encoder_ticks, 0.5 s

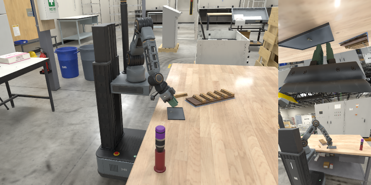R joints 58 33 120 75 34 -123, 377 -314 46, 59 7 -80, 0 100 9, 13. Torso joints 432. Base. Camera 471 -1516 616, -23 89 -38, 97 24 -3
2706,2420,3412,2902,2432,645,13,432,0,0,2048

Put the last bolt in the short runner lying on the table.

2780,2472,3363,2949,2539,444,13,432,0,0,2048
